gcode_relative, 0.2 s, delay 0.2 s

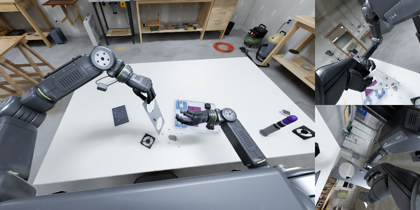R 388 -143 996, 63 76 -18, -67 64 37, 32, tips 12 18 104, 20 62 105, 5 64 105, -8 34 55, -18 33 50. L 404 3 1099, -7 -19 -98, 33 92 -20, 0, tips 14 -40 101, 19 -44 104, 5 -44 103, -8 -36 47, -18 -35 43. Base. Head -6 54. Camera 126 -8 1449, 58 -6 -81, -10 -99 0

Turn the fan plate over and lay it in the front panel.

T1 G91 G1 X-11.1 Y8.2 Z-0.6 A-0.9 B-5.9 C5.1 S0.0
T1 M100 (thumb) 0.8 8.7 -4.1
T1 M100 (index) -0.6 -7.0 -1.7
T1 M100 (middle) -1.0 -5.8 -2.1
T1 M100 (ring) 0.0 0.0 -1.8
T1 M100 (little) 0.8 1.0 -1.5
T2 G91 G1 X0.0 Y0.0 Z0.0 A0.0 B0.0 C0.0 S0.1
